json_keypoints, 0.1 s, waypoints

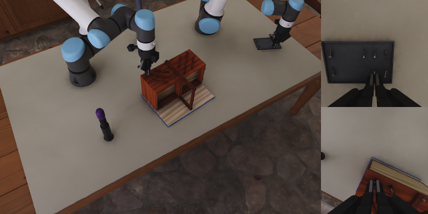R 356 -159 204, 3 -2 -100, -52 85 -3, 5. L 413 677 29, -1 0 -100, 42 91 0, 3. Camera 1093 -509 1119, -48 27 -83, 49 87 0
{"right": {"points": [352.7, -156.4, 324.2, 362.5, -169.7, 204.7, 349.4, -148.4, 203.8]}, "left": {"points": [414.0, 677.1, 148.7, 418.1, 687.3, 28.7, 408.6, 666.7, 28.7]}}

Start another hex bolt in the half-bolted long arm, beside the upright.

{"right": {"points": [353.1, -155.7, 326.1, 366.3, -175.5, 206.9, 345.8, -142.5, 205.5]}, "left": {"points": [414.4, 677.5, 149.6, 418.1, 687.7, 29.5, 408.5, 666.8, 29.6]}}
